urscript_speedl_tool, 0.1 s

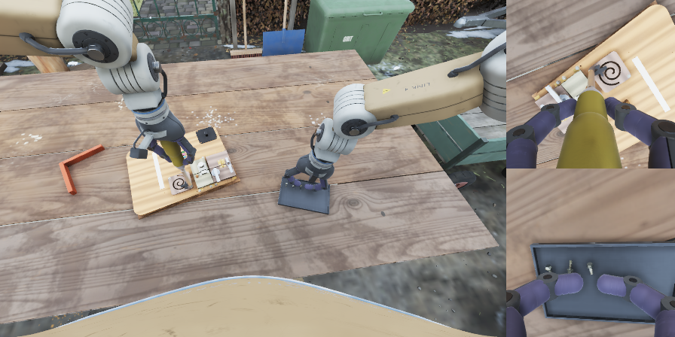R 146 570 302, -11 99 3, 95 11 -29, 12, tips 0 -15 130, 0 14 130. L -183 422 298, 0 100 1, -98 0 19, 22, tips 0 20 145, 0 -19 146. Base. Head 0 57. Camera 587, 0 84 54, 100 0 0

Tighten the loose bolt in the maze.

speedl(in_tool([-0.001, -0.003, -0.001, 0.00, 0.00, 0.00]), a=5) # right
rq_move(231) # right
set_thumb([0.000, 0.000, 0.000]) # right
set_index([0.000, 0.000, 0.000]) # right
speedl(in_tool([0.000, 0.000, 0.000, 0.00, 0.00, 0.00]), a=5) # left
rq_move(240) # left
set_thumb([0.000, 0.000, 0.000]) # left
set_index([0.000, 0.000, 0.000]) # left
set_base([0.000, 0.000, 0.00])
set_head([0.00, 0.00])
